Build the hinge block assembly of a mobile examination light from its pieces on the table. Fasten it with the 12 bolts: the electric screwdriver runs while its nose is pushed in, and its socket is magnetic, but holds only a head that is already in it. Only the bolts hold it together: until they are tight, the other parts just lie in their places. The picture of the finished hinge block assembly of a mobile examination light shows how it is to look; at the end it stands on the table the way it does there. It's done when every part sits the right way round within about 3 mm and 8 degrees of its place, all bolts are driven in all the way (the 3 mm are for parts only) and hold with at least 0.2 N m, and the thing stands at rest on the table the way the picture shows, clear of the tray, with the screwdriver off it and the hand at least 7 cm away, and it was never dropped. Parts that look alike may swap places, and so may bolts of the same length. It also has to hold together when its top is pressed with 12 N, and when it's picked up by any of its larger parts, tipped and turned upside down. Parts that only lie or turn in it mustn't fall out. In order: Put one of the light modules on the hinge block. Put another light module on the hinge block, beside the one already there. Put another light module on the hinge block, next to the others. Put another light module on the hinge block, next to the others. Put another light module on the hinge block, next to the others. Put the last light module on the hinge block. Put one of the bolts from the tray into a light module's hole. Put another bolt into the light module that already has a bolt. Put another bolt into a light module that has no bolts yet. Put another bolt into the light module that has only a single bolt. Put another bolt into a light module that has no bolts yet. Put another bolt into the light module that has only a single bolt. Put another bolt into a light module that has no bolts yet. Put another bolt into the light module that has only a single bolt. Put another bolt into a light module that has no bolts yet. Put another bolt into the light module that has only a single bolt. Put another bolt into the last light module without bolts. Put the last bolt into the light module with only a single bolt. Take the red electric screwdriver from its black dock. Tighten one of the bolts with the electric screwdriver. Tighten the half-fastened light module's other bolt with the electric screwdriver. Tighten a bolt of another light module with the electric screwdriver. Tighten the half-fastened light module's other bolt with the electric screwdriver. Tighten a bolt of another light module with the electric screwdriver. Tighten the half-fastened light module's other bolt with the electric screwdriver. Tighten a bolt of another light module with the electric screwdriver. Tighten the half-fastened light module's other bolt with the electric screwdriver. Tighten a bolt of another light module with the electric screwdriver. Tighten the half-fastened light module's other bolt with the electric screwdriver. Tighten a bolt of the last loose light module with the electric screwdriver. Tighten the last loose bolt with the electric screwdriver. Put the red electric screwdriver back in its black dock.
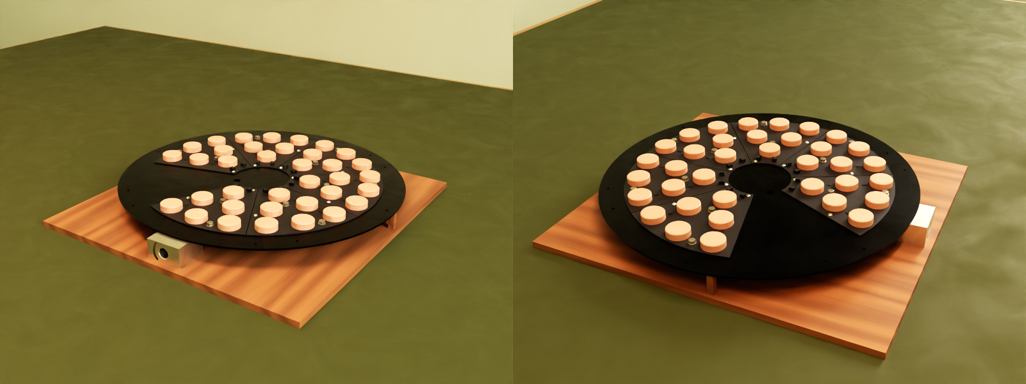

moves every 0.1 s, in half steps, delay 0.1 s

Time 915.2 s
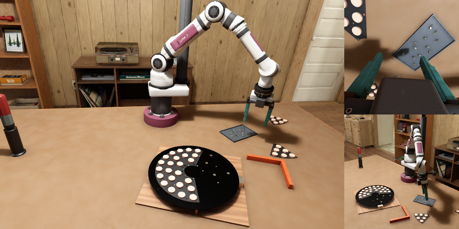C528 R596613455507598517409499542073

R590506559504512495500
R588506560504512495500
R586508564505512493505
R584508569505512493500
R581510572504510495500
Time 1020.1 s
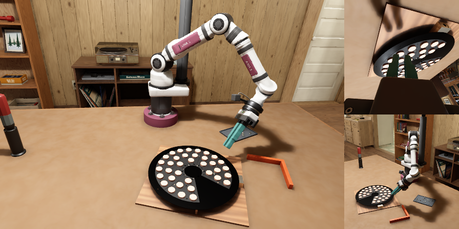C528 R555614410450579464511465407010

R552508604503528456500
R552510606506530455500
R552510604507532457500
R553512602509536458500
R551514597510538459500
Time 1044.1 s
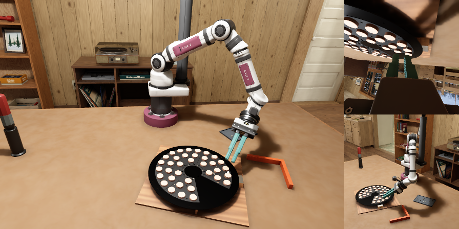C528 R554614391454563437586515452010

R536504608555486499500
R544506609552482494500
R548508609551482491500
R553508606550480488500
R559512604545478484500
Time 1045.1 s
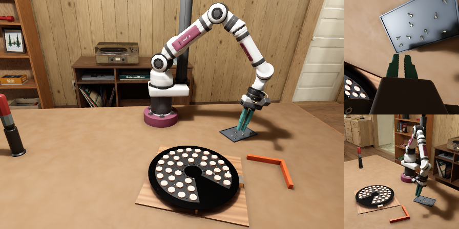C528 R581619448482598494598518507010

R548524563524484478500
R532530543517490485500
R517534522510494491500
R505530509
R499518502
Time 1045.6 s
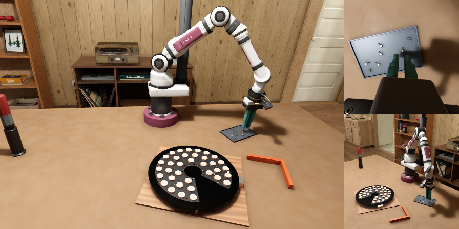C528 R592625463497599511597500522010

hold
hold
hold
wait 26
R500502500
R499506502
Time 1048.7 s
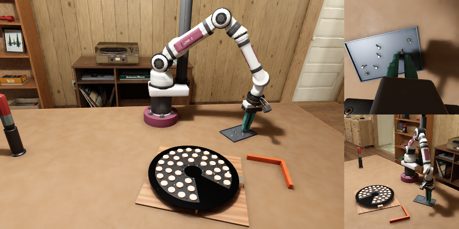C528 R592627463498599512597499522010

R500508504
R501510503
R500510500
R498510499
R500508500
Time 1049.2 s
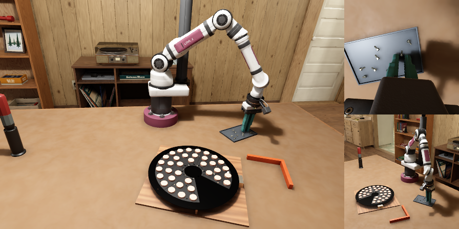C528 R592630464498599512597499522010

R500504500
hold
hold
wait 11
R500502500500500500490
hold
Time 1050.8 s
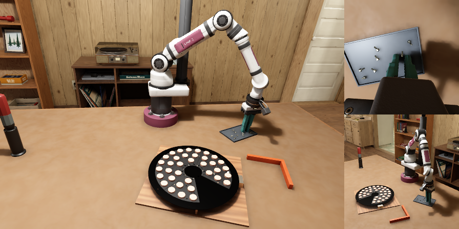C528 R592630464498599512597499522010

hold
hold
hold
hold
hold
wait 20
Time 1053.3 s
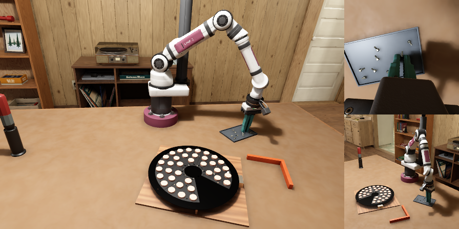C528 R592630464498599511597499522006

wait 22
R500500500
R500484500
R497466497499502502500
R485460479496510509500
R470464457492518518500
R454472438487526527500
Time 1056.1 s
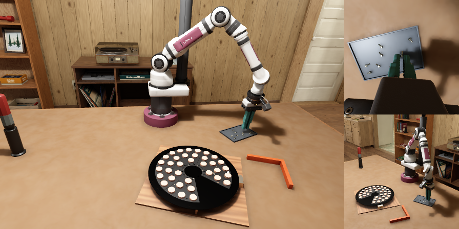C528 R590625462496599510598502519006

R443478424484530534500
R438482418480534537500
R437486418477534536500
R435486417474534532500
R435484417472534532500
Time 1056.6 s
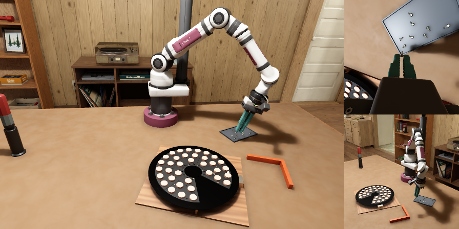C528 R575619442470595501595530489006

R436486419470534531500
R436490424466534529500
R437492427465532527500
R440494430466532525500
R442496435464532524500
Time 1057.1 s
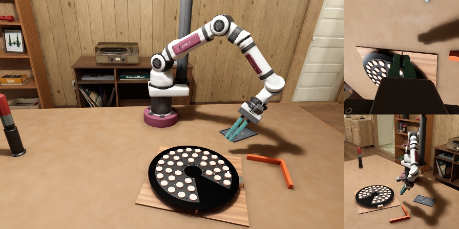C528 R557615420446584491575543451006

R443498440461530525500
R443498438460530523500
R447500439459528520500
R451500445462526519500
R456500454465524518500
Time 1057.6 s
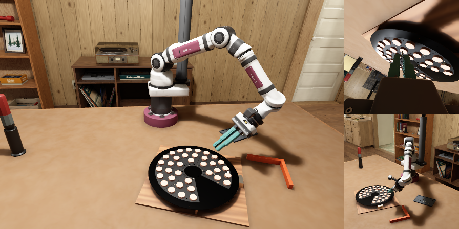C528 R542614403427566484548533419006

R467506465472518516500
R475514477479512513500
R486524488488506508500
R495528496
R498520499
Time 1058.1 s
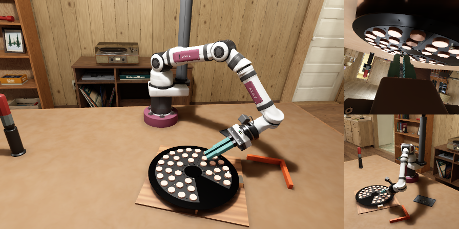C528 R533616395417553483531518407006

R500508500
hold
hold
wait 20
R502502501
R504504502
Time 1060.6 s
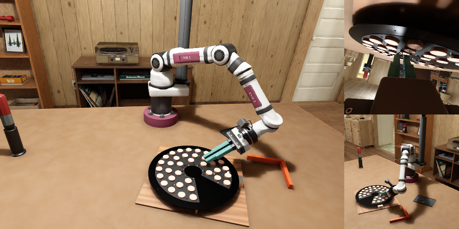C528 R533619395417553482531518407006

R504504502
R502504501
R499504502
R499504502
R502504501
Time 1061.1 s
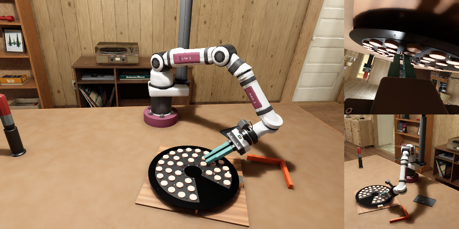C528 R534620395417553482531518407006

hold
R500502500
hold
hold
hold
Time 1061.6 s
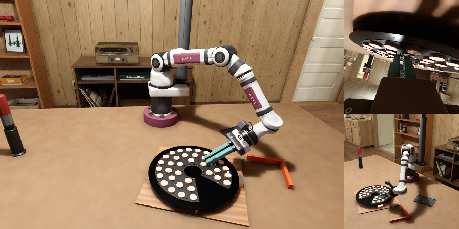C528 R534621395417553482531518407006

hold
hold
hold
R500500500500500500514
R500500500500500500504
hold
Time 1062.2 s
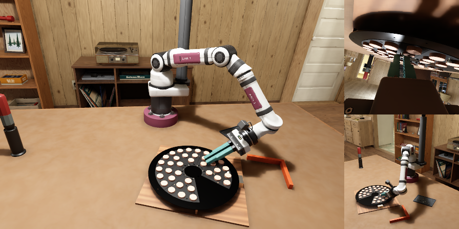C528 R534621395417553482531518407006

hold
hold
hold
hold
hold
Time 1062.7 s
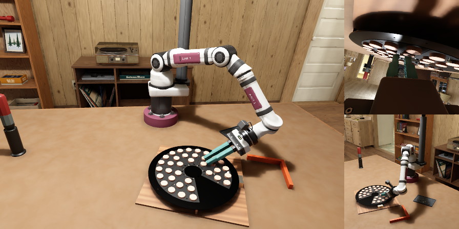C528 R534621395417553482531518407010

hold
hold
hold
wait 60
R500496500
R501478503499500497500
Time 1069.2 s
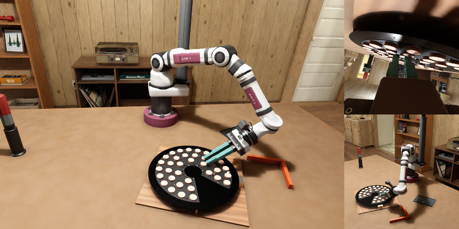C528 R534620395417553482531518407010

R506464507496502494500
R523468529490506483500
R539482553482508471500
R549494570477512462500
R554500579475518455500
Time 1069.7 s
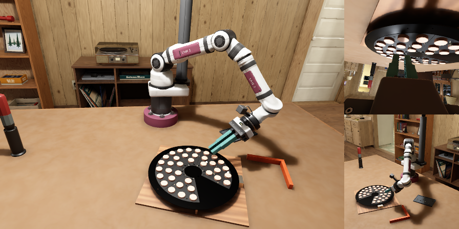C528 R540614403426564479529503404010

R555500581476522453500
R556502579480526455500
R557504577486530455500
R557506576489534454500
R556508573490536455500
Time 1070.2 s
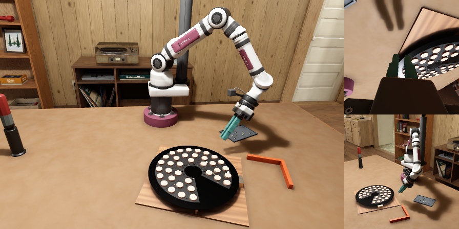C528 R555615425453585477503476403010

R556510573494538456500
R556510569498540458500
R558510563499540461500
R559510561503542462500
R557510562504544463500
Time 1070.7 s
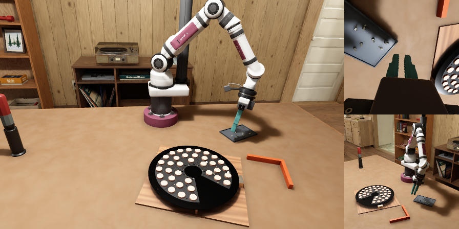C528 R570618444481597484460477411010

R555510562506542464500
R554512557507540466500
R546518545505534472500
R534526533504524480500
R518532518503512488500
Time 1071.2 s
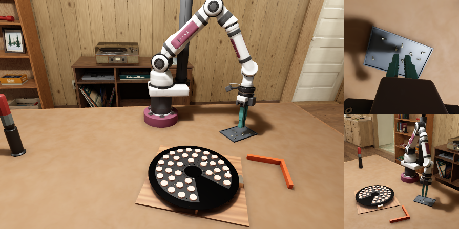C528 R583622458505599490428496431010

R507532505502504494500
R500522500
R500508500
hold
hold
hold
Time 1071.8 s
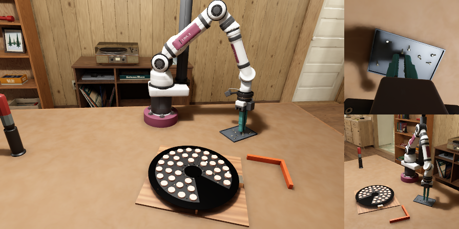C528 R585627460508599491426500433010

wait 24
R501502498
R501508498
R501512498
R501512498
R500510500
R500508500
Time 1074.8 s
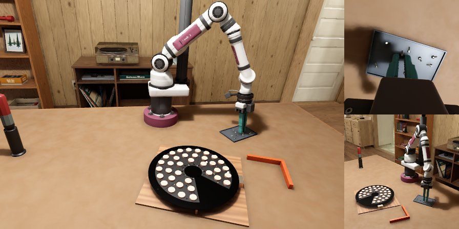C528 R585629460508599491426500433010

R500506500
hold
hold
hold
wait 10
R500502500500500500490
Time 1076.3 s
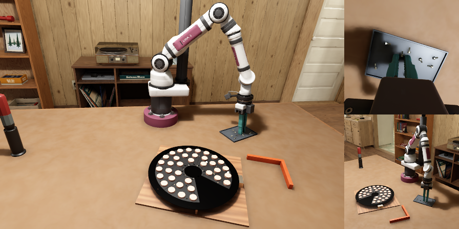C528 R585630460508599491426500433010

hold
hold
hold
hold
hold
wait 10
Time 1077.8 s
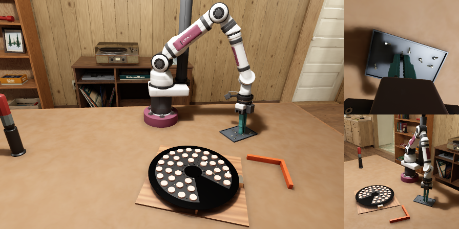C528 R585630460508599491426500433006

hold
hold
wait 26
R498490499
R496470498
R486460486501494509500
